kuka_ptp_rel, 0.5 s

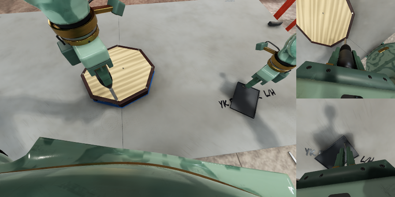R joints 80 64 -79 95 109 -97 -163, 510 -387 38, 0 0 -100, 70 -72 0, 8. L joints 124 45 -95 136 -105 104 9, 351 152 220, 0 0 -100, -75 -66 0, 36. Torso joints 236. Base. Camera 172 8 488, 43 6 -90, 14 -99 0

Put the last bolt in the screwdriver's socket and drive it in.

R: GRIP(8.8)
L: PTP_REL {A1 -1.49, A2 -0.54, A3 -1.07, A4 -0.09, A5 -1.70, A6 -1.17, A7 0.88}
L: GRIP(14.5)
